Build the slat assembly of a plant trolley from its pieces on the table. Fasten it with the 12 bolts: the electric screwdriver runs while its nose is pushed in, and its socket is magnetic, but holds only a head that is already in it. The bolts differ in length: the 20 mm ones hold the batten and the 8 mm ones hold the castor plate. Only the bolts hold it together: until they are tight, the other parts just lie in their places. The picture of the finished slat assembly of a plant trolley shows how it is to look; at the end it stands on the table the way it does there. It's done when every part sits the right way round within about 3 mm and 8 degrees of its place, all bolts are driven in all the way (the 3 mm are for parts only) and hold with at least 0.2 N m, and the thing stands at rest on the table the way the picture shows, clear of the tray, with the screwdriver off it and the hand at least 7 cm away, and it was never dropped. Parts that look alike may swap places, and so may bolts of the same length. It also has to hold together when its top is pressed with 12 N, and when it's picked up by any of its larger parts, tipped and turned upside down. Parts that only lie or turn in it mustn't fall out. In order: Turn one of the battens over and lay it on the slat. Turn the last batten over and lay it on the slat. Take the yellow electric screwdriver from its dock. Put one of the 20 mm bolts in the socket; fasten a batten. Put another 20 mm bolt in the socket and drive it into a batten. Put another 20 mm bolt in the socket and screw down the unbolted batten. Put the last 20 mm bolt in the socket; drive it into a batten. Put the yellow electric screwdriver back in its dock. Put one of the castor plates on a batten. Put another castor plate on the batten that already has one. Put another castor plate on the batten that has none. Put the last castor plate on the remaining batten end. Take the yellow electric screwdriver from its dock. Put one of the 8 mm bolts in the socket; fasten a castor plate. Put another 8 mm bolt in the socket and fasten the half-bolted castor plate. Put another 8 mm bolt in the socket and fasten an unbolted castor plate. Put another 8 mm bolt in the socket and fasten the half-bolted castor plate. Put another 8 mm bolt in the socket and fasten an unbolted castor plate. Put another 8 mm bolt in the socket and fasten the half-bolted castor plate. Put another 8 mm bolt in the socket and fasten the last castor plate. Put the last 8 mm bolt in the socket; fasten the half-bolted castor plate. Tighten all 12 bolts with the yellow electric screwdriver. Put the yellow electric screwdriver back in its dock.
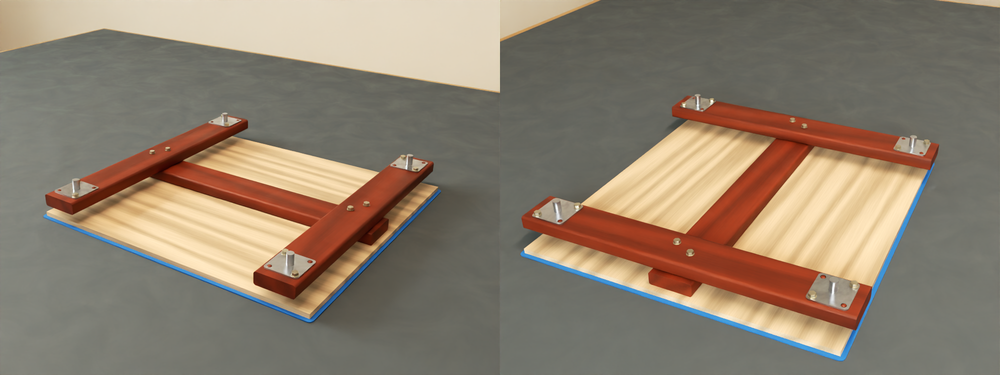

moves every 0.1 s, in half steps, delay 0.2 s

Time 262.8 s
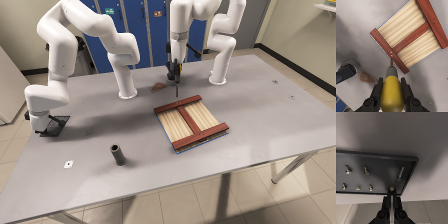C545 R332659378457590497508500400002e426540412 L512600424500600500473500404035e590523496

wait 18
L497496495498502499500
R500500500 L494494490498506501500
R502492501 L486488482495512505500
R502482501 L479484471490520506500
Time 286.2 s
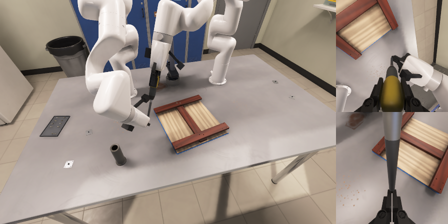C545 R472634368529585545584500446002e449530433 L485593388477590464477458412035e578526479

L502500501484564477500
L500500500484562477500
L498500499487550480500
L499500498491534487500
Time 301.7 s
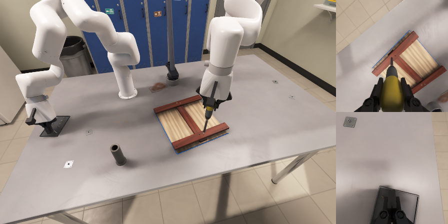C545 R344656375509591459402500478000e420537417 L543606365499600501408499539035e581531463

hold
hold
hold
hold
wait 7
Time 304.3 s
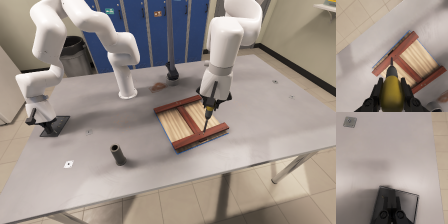C545 R344656375509591459402500478000e420537417 L543606365499600501408499539035e581531463

hold
L498502499
hold
hold
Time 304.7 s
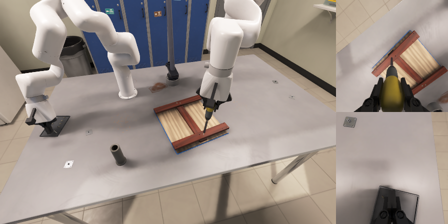C545 R344656375509591459402500478000e420537417 L543608365499600501408499539035e581531463

hold
hold
hold
hold
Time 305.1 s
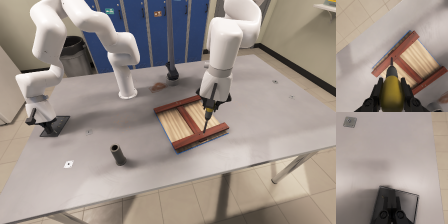C545 R344656375509591459402500478000e420537417 L543608365499600501408499539035e581531463

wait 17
L500502500
L500506500
L500512500
L500512500
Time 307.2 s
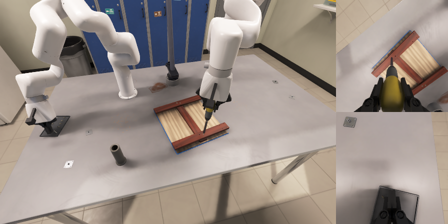C545 R344656375509591459402500478000e420537417 L543608365499600501408499539035e581531463

L499508502
L500504500
L500502500
L500502500
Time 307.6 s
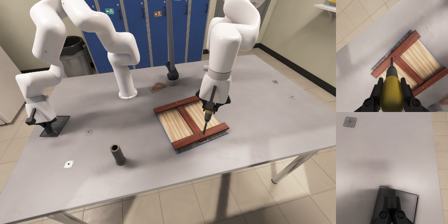C545 R344656375509591459402500478000e420537417 L543611365499600501408499539035e581531462

hold
hold
hold
hold
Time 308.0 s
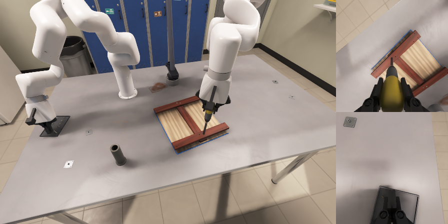C545 R344656375509591459402500478000e420537417 L543611365499600501408499539035e581531462

L500502500
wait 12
R500498500
R500494500500500500514
R500490500501504496511 L498500499
R502488501504510493500
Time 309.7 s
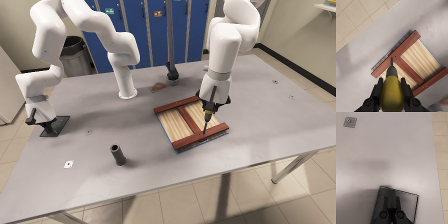C545 R344655375509591459402500478000e420537417 L543611365499600501408499539035e581531462

R504486501508518488500
R508484500509526482500 L499500498
R508486500513536477500
R510492501518542474500 L501500498
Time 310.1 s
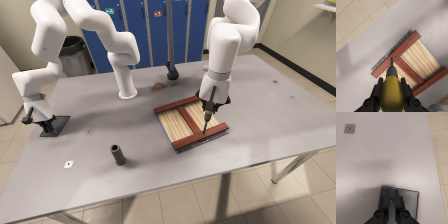C545 R345653375512592462401508489011e421536418 L543611365499600501408499539035e580531462

R513496504523546471500 L502500499
R512494503522548473500e510514478 L504500501
R512492503524550473500
R513494504524548473500 L499500502
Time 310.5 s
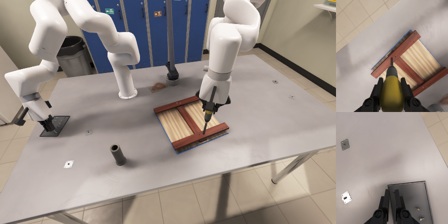C545 R347650375519593469406526523011e423537417 L543611365499600501408499539035e580531462

R510494503525550476500
R512496503527550476500 L498500501
R512494501529548477500 L498504499
R511494505531548479500e503522474 L498510499
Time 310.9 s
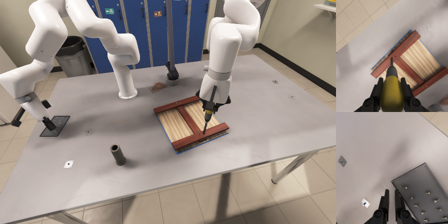C545 R350649376527594479429534561011e424540412 L543611365499600501408499539035e581531463

R512494503532550482500 L500514500
R514494502531548484500 L501514502
R512494503531548484500 L501514502
R512498503531544486500
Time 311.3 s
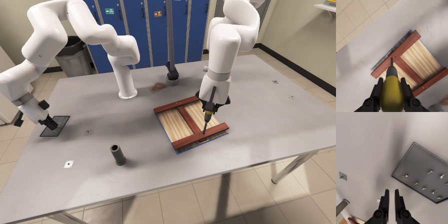C545 R352648376534593489461525589011e425545407 L543611365499600501408499539035e580531462

R510504501528538489500
R509508498523530492500e498524479
R506514500516520494500
R502516501507510496500 L501512502
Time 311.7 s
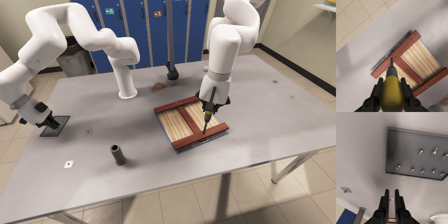C545 R354648377541591497493506600011e424549404 L543612365499600501408499539035e581531462

R502514501502506499500 L502514501
R502510501
R500506500
hold
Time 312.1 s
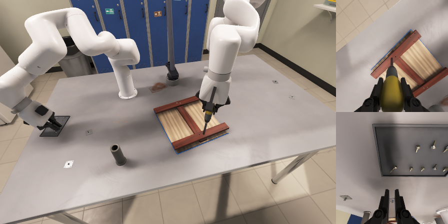C545 R355651377543590499501501600011e424552401 L543612365499600501408499539035e581531462

hold
L499514502
hold
L502514501
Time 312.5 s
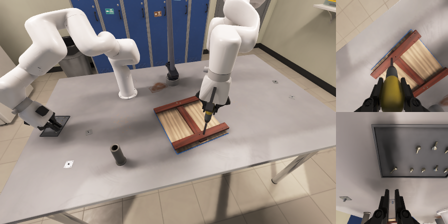C545 R355652377542591499501501600011e424552401 L543612365499600501408499539035e581531462

hold
hold
hold
hold
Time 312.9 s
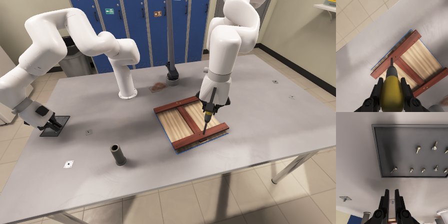C545 R355652377542591499501501600011e424552401 L543612365499600501408498539035e581531462

hold
L499512502
hold
hold
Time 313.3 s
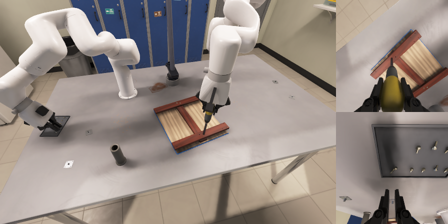C545 R355652377542591499501501600011e424552401 L543612365499600501408498539035e581531462

L501512502
hold
hold
L502514501
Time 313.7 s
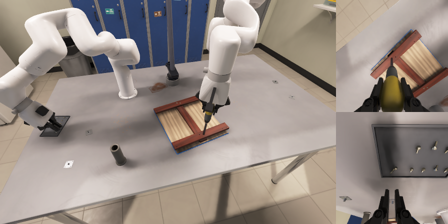C545 R355652377542591499501501600011e424552401 L543612365499600501408499539035e581531462

hold
hold
hold
hold
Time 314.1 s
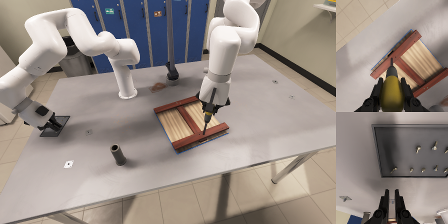C545 R355652377542591499501501600011e424552401 L543613365499600501408499539035e581531462

L501514502
hold
hold
hold
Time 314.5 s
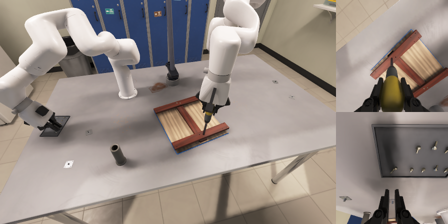C545 R355652377542591499501501600011e424552401 L543613365499600501408499539035e581531462

hold
hold
L501514502
hold
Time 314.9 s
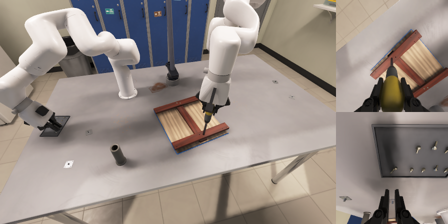C545 R355652377542591499501501600011e424552401 L543613365499600501408499539035e581531462

hold
hold
hold
hold
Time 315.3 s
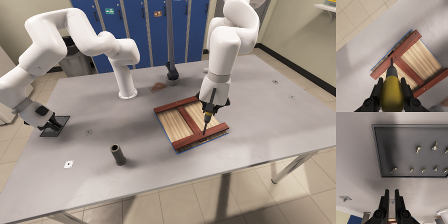C545 R355652377542591499501501600011e424552401 L543613365499600500408499539035e581531462

hold
hold
hold
hold
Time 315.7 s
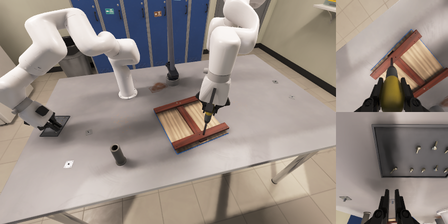C545 R355652377542591499501501600011e424552401 L543613365499600500408499539035e581531462

hold
hold
hold
hold
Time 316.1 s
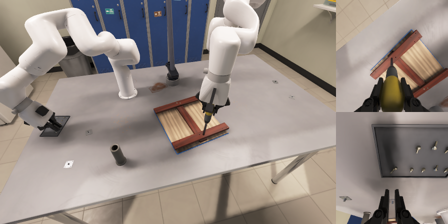C545 R355652377542591499501501600011e424552401 L543613365499600500408499538035e581531462

hold
hold
hold
hold
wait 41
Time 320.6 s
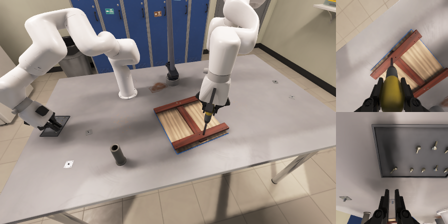C545 R355652377542591499501501600011e424552401 L543613365499600500408499539035e581531462

hold
hold
hold
hold
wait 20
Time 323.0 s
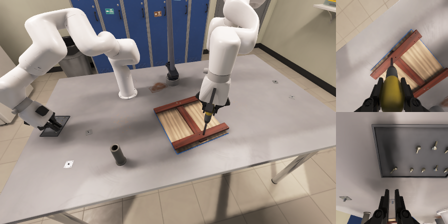C545 R355652377542591499501501600011e424552401 L543613365499600500408499539035e581531462

hold
hold
hold
hold
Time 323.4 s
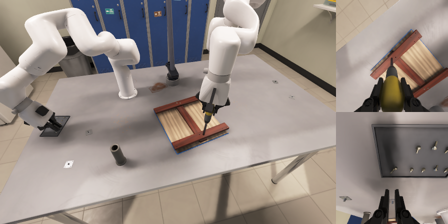C545 R355652377542591499501501600011e424552401 L543613365499600500408499539035e581531462

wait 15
R496502501500504500500 L501510502
R489502501500510500500 L501508502
R483506502502518501500 L499504502
R478510498500522500500 L500498500
R477516500500524500500 L500490500
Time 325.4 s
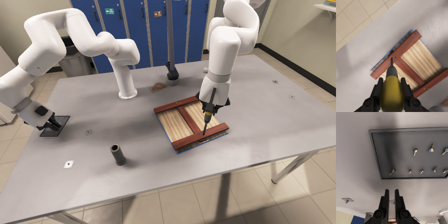C545 R353652377542591497506500600011e423553401 L543613365499600500408499539035e581531462

R477516502500522500500 L500478500
R486518498500514500500 L501462498
R492516500500510500500 L499450496
R496514499 L500458500
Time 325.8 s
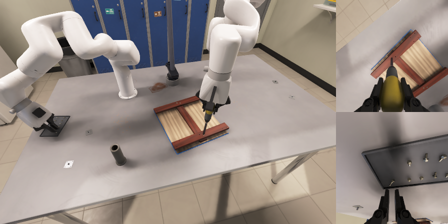C545 R348656377542590491523500597011e419555400 L543610365499600500408499539035e581531463

R498512501 L499464502
R500508500 L500472500
R502506499 L498484499
R502504501
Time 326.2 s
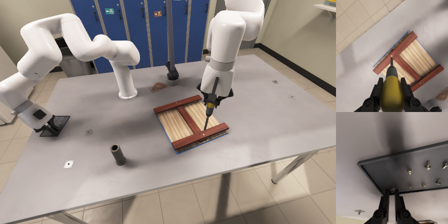C545 R347658377541590489525500597011e418556399 L543601365499600500408499539035e581530464

hold
L500498500
hold
hold
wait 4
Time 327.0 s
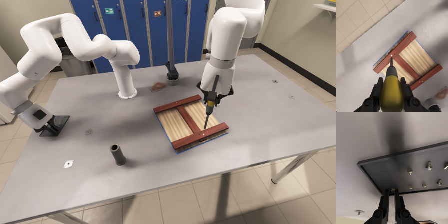C545 R347659377541591489525500597011e418556399 L543600365499600501408499539035e581530464

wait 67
R502504501500500500495
R502504501500500500495
R502504501500500500495
R502504501500500500494
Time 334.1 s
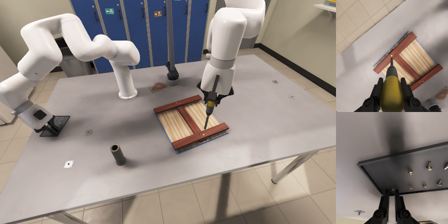C545 R347659377541591489526500597011e418556399 L543600365499600501408499539034e581530464

R499498502
Re502508494
R500498500
R502504499
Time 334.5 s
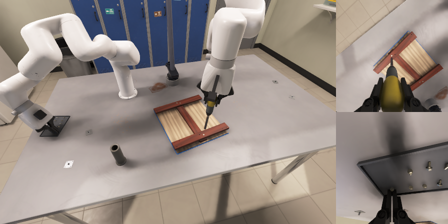C545 R348659377541591489526500597002e418556399 L543600365499600501408499539034e581530464

hold
hold
hold
hold
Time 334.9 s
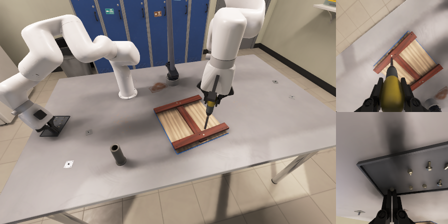C545 R348659377541591489526500597002e418557398 L543600365499600501408499539034e581530464

hold
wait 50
L495496503500498500500
R500500500 L488494505498494501500
R500492500 L472488511496488505500
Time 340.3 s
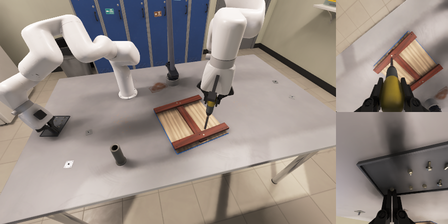C545 R348659377541591489526500597002e418557398 L543600365499600501408499539034e581530464

R500480500 L455484519493478509500
R502466499498496499500 L436478528492470514500
R507460496498490499500 L420472534491462518500
R518456488496482501500 L413470536490456520500
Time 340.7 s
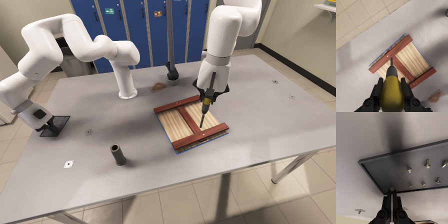C545 R348657377541591489526500597002e419556399 L537599367495600498404496529034e581529466

R528456483491472502500 L411470538492454523500
R539462480487460503500 L411468538493456525500
R548472476485450502500 L411466536495456526500
R554476469482444503500e534476520 L414468534497458526500
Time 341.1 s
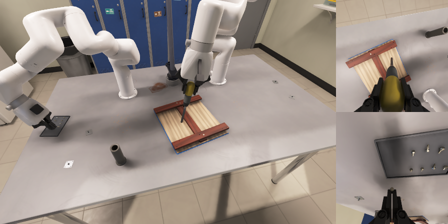C545 R351647375541591490512505599002e422550402 L519593375482598487402482499034e582526475

R557478466481442503500 L418476534499464525500
R557478466481440501500 L435488526501472519500
R554476469481442501500 L452498518500480515500
R561476467482440499500e523480523 L468506510499486510500
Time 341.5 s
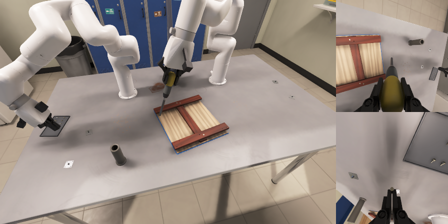C545 R363642368542591495472518594002e429544407 L500587383470593478412464470034e582525481

R562478469482440499500 L483512502
R559480475480442497500 L490510497
R558482477478442496500 L494506498
R561490482480442497500e515484523 L498500499
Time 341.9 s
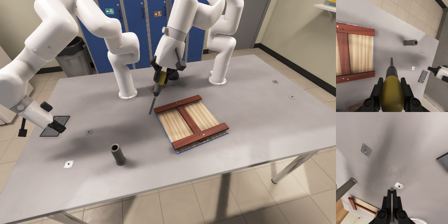C545 R376637362543590502434530569002e434540413 L492588385466590474418458461034e581525481

R565492483480442497500 L500498500
R565496489481442495500
R566498493481442493500
R572500495479442492500
